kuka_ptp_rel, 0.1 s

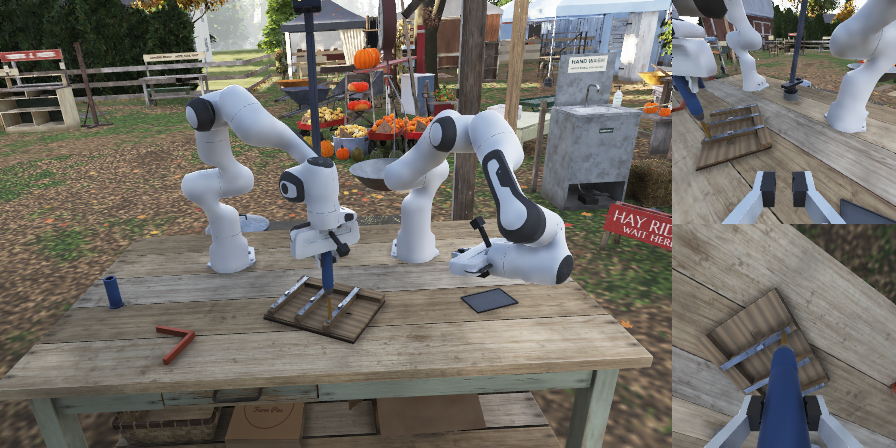R joints 19 17 22 114 -9 50 17, 519 30 229, 2 0 -100, 50 -87 1, 32. L joints -24 41 9 86 27 126 28, 540 394 240, -75 -63 -19, -64 77 0, 14. Camera 1645 69 798, -93 -1 -38, 1 100 -5

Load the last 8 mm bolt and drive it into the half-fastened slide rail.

R: GRIP(0.0)
